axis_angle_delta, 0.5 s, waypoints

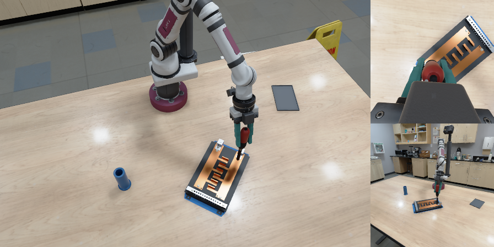R 404 166 163, 34 0 -94, 0 -100 0, 30. Camera 839 -153 972, -57 15 -81, 29 96 -2

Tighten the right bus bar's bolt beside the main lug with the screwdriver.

position: -0.2 -0.1 -0.6; rotation: -0.97 0.04 -0.26 0.2; gripper: 0.0
